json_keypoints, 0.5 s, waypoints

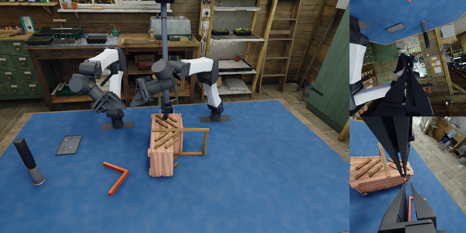R 334 -223 290, 54 67 -51, 83 -33 45, 15. L 341 -184 294, -15 -91 -38, 86 -31 41, 6. Camera 1113 -134 744, -82 14 -55, 15 99 2
{"right": {"points": [268.7, -303.5, 351.4, 319.3, -217.7, 282.2, 348.3, -229.2, 298.0]}, "left": {"points": [358.9, -73.8, 339.1, 352.1, -187.5, 299.2, 329.9, -179.5, 288.5]}}

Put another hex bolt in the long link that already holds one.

{"right": {"points": [249.1, -348.9, 309.6, 313.2, -284.0, 230.0, 335.9, -286.9, 252.3]}, "left": {"points": [366.2, -44.4, 322.6, 391.1, -140.3, 254.2, 371.3, -141.6, 251.8]}}
